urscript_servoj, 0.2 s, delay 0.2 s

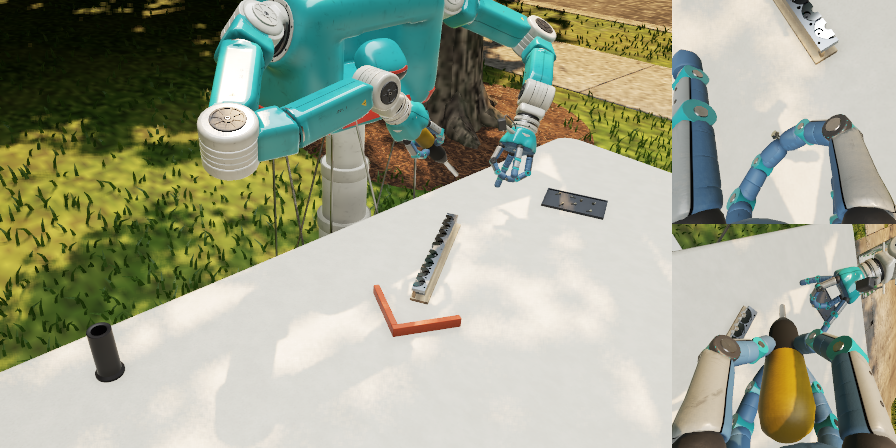R joints 54 54 -59 137 74 -52 66, 297 -42 247, 1 72 -69, 92 27 30, 26, tips 0 -19 123, 20 0 123, 0 20 123, -20 0 123. L joints 27 66 -53 122 -106 44 -90, 351 194 98, 16 -60 -78, -80 -54 26, 0, tips 0 5 111, 84 0 118, 0 -6 111, -78 0 121. Torso joints 489. Base. Camera 1002 -911 734, -64 56 -53, 66 75 0
servoj([0.9366, 0.9409, -1.0252, 2.3920, 1.2991, -0.9026, 1.1505]) # right
rq_move(202) # right
set_thumb([0.000, -0.019, 0.123]) # right
set_index([0.020, 0.000, 0.123]) # right
set_middle([0.000, 0.020, 0.123]) # right
set_ring([-0.020, 0.000, 0.123]) # right
servoj([0.4734, 1.1533, -0.9298, 2.1378, -1.8549, 0.7706, -1.5708]) # left
rq_move(255) # left
set_thumb([0.000, 0.005, 0.111]) # left
set_index([0.084, 0.000, 0.118]) # left
set_middle([0.000, -0.006, 0.111]) # left
set_ring([-0.078, 0.000, 0.121]) # left
set_torso([0.489])
set_base([0.000, 0.000, 0.0000])

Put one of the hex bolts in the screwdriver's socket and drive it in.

servoj([0.9328, 0.8286, -1.0607, 2.3177, 1.2115, -0.8923, 1.1790]) # right
rq_move(232) # right
set_thumb([-0.001, 0.005, 0.108]) # right
set_index([-0.011, 0.001, 0.103]) # right
set_middle([-0.004, -0.014, 0.099]) # right
set_ring([0.014, 0.001, 0.099]) # right
servoj([0.4698, 1.1414, -0.9941, 2.1815, -1.9334, 0.6856, -1.8678]) # left
set_thumb([0.000, 0.001, 0.108]) # left
set_index([0.086, 0.000, 0.117]) # left
set_middle([0.000, -0.002, 0.107]) # left
set_torso([0.494])
set_base([0.000, 0.000, -0.0003])
